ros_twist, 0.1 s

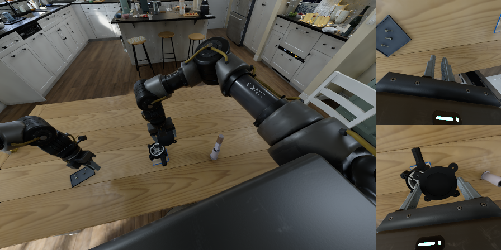R 496 -41 942, 0 -9 -100, -5 -99 9, 88. L 484 324 881, -17 -15 -97, -42 -88 22, 16. Base. Camera 121 -26 1491, 59 -22 -78, -35 -94 0

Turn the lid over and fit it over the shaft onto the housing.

right_twist: {linear: {x: -0.010, y: 0.141, z: -0.024}, angular: {x: 0.00, y: 0.00, z: 0.00}}
right_gripper: {position: 0.079}
left_twist: {linear: {x: -0.004, y: 0.209, z: -0.108}, angular: {x: 0.43, y: -0.16, z: 1.56}}
left_gripper: {position: 0.016}
cmd_vel: {linear: {x: 0.000, y: 0.000}, angular: {z: 0.00}}
